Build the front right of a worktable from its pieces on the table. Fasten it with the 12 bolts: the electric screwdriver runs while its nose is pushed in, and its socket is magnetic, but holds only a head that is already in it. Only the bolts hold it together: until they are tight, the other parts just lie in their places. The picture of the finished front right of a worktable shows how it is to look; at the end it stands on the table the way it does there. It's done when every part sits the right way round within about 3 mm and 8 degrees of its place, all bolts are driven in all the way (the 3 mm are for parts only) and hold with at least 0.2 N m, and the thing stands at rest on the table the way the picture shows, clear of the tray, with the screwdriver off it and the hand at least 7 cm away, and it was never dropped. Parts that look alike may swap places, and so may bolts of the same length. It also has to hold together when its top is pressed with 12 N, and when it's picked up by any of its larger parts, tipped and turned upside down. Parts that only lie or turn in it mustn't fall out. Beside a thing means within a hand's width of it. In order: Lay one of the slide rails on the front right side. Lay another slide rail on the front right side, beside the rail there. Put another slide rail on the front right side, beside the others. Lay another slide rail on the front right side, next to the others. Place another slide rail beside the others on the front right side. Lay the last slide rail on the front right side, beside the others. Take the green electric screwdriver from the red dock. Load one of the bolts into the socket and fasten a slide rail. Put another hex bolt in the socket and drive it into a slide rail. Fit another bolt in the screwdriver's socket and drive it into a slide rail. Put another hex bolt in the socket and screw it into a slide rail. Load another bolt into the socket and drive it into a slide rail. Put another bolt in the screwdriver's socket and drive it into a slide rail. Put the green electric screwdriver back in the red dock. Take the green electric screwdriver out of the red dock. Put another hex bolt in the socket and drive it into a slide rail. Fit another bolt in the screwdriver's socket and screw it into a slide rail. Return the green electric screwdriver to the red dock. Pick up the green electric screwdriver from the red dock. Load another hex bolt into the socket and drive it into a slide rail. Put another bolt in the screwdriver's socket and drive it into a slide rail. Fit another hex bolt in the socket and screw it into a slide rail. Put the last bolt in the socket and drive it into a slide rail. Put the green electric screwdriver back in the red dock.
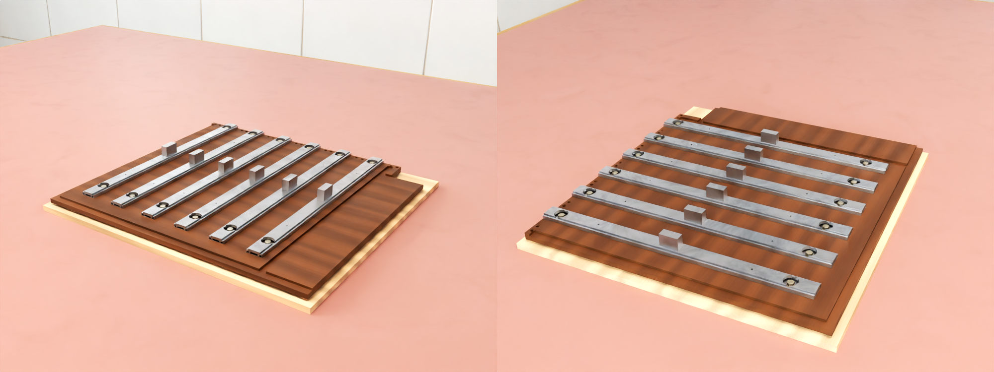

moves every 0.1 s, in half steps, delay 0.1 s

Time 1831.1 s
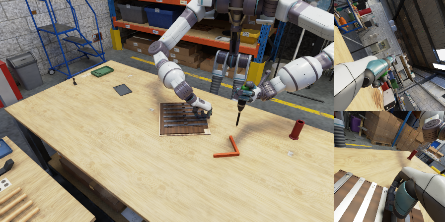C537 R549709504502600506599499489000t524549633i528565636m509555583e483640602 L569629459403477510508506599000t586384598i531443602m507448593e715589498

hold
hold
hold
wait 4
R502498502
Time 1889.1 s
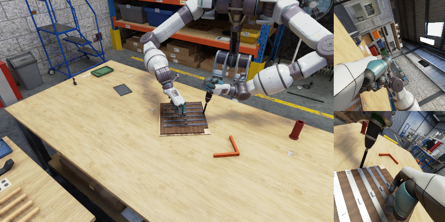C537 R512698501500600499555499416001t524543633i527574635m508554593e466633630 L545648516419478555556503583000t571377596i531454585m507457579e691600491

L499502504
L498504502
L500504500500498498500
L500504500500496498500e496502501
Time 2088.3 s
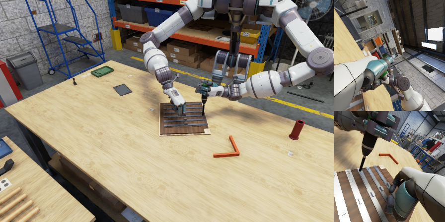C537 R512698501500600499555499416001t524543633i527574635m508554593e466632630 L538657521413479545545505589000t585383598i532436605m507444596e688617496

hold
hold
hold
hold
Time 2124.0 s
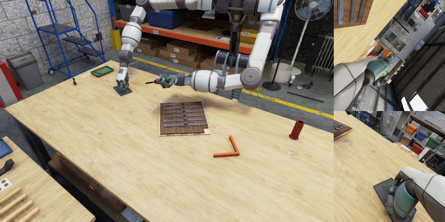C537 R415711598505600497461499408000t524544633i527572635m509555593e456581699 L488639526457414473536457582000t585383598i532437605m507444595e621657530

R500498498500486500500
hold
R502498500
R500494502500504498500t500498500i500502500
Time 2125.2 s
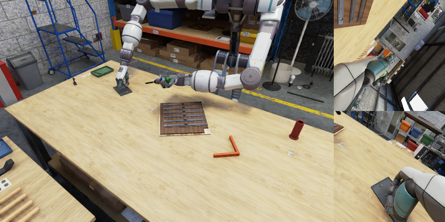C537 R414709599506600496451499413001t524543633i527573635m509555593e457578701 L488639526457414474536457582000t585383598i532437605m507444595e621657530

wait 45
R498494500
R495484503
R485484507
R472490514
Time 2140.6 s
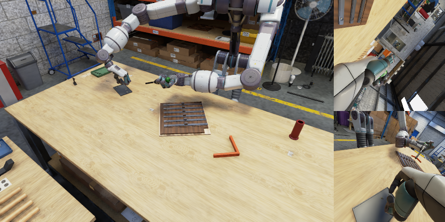C537 R415700595503600504593498462001t524543633i527573635m509555593e450596672 L488639526457414473536457582000t585383598i532437605m507444595e621658530

R502544498502484502500
R500538500
R500524502
hold
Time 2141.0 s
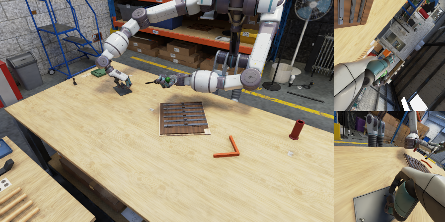C537 R415708594503600505597498475001t524543633i527573635m509555593e451601665 L488639526457414473536457582000t585383598i532437605m507444595e621658530

hold
hold
hold
hold
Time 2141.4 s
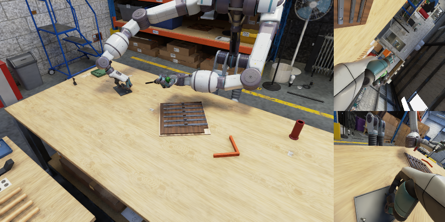C537 R415709595502600506597499475001t524543633i527573635m509555593e451602664 L488639526457414473536457582000t585383598i532437605m507444595e621658530

R500500500
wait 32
R502502502
R505506505
R506508509
R506508507
R505510505
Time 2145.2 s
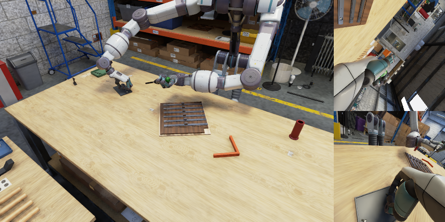C537 R416710595502600506597499475001t524543633i527573635m509555593e451602665 L488639526457414473536457582000t585383598i532437605m507444595e621658530

R502510502
R500510500
R500508500
R500508500
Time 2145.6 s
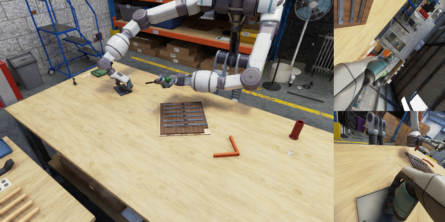C537 R416712596503600506597499475000t524543633i527573635m509555593e451603665 L488639526457414473536457582000t585383598i532437605m507444595e621658530

R500500500
hold
hold
hold
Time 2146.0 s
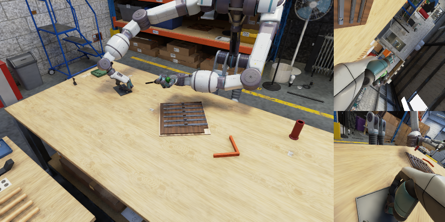C537 R416713596503600506597499475000t524543633i527573635m509555593e451603665 L488639526457414473536457582000t585383598i532437605m507444595e621658530

hold
Ri499501501
hold
hold
hold
hold
hold
hold
hold
Ri499502501
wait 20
R502500500
hold
R502502498
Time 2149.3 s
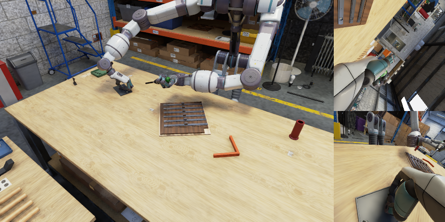C537 R416712596503600506597499475001t524543633i527574636m509555593e451603665 L488639526457414473536457582000t585383598i532437605m507444595e621658530

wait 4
Ri500500501
Rt500504500i500496500
Rt500505500i500495500
Ri500495500
Rt500504500i500495500
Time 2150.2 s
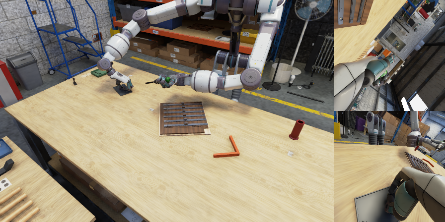C537 R417712595503600506597499475000t524546633i527571635m509555593e451603665 L488639526457414473536457582000t585383598i532437605m507444595e621658530

Rt500503500i500496500
Rt500503500
R500502502t500501499
Rt501502499i501498499m500500496
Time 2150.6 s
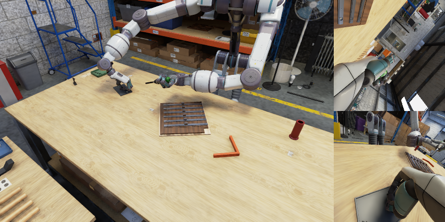C537 R417712595502600506597499475000t524549633i528566635m509555593e451603665 L488639526457414473536457582000t585383598i532437605m507444595e621658530

R500504500
Ri500498499m500500496
R500502500m500500496
Rm500500496
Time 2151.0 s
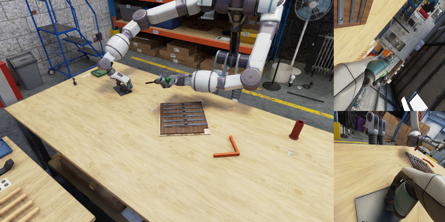C537 R417713596502600506597499475000t524550633i528566635m509555589e451603665 L488639526457414473536457582000t585383598i532437605m507444595e621658530

Rm500500496 Lm500500496
hold
hold
hold
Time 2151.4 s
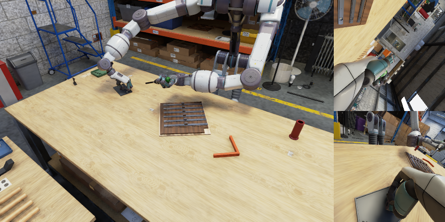C537 R417713596502600506597499475000t524550633i528566635m509555584e451603665 L488639526457414473536457582000t585383598i532437605m507445595e621658530

hold
Li500501497
Re526570525
hold
Rt500502499 Li500501496
R497496507
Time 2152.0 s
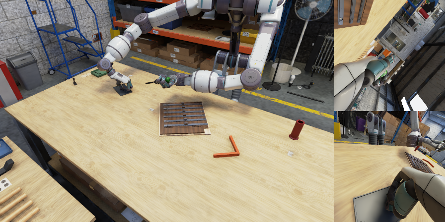C537 R417713595503600506597499475000t524550633i528565635m509555584e453610667 L488639526457414473536457582000t585383598i532437605m507445595e621658530

R498488502
R500482500
R502482500
hold
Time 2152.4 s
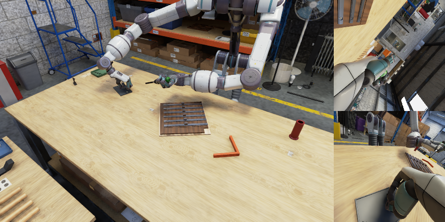C537 R417710596502600506597499475000t524550633i528565635m509555584e454611669 L488639526457414474536457582000t585383598i532437604m507445595e621658530

hold
R500500500
hold
hold
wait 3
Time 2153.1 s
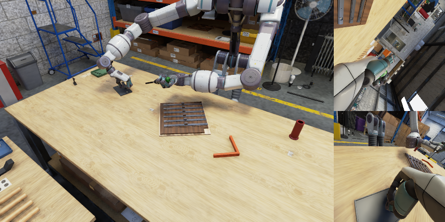C537 R417709596503600506597499475000t524550633i528565635m509555584e454610670 L488639526457414473536457582000t585383598i532437604m507445595e621658530

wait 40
R500496500
R500482500502502500500
R500470500502506502500
R502470498506514501500
R507480494510522500500
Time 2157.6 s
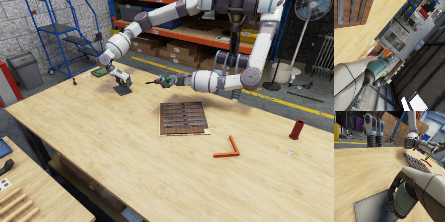C537 R417705596502600507596500472000t524550633i528565635m509555584e454608671 L488639526457414474536457582000t585383598i532437604m507445595e621658530

R508488490513524501500
R508490492513524501500
R507492492513526501500t499502499
R507494492513526501500
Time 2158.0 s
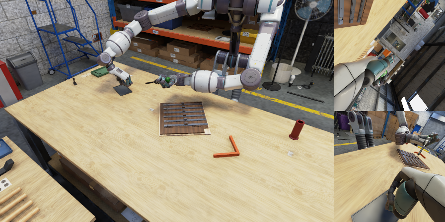C537 R418702594504599516589504455000t524550633i528565635m509555584e453606673 L488639526457414473536457582000t585383598i532437604m507445595e621658530

R508494492511526502500
R509496494511526502500i500499500
R507496494513526501500t501502499
R507496492513524501500
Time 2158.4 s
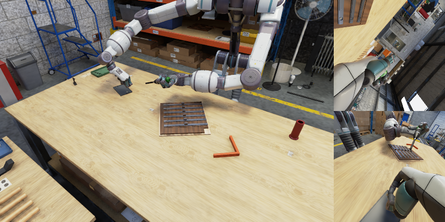C537 R420701593506597524579510439000t523550633i528565635m509555584e453605674 L488639526457414474536457582000t585383598i532437604m507445595e621658530

R507494492511524502500i500498500e497488503
R507496492511526502500
R505496495511526502500
R507498494510526500500
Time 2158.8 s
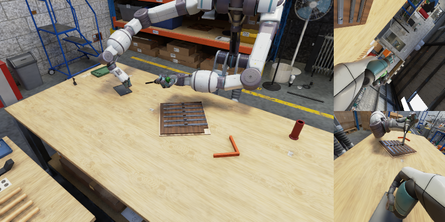C537 R422700592511594532566517427000t523550633i528565635m509555584e453603675 L488639526457414474536457582000t585383598i532437604m507445595e621658530

R505496493513526501500
R505496493513524501500
R507496492511524502500
R507496492511526502500
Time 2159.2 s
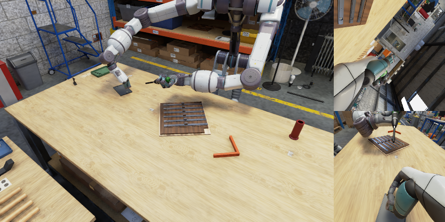C537 R423699590517591538551525418000t523549633i528565635m509555584e453602675 L488639526457414473536457582000t585383598i532437604m507445595e621658530

R507496492513526501500
R507496494513524501500
R507498492511524502500
R505498493511526502500
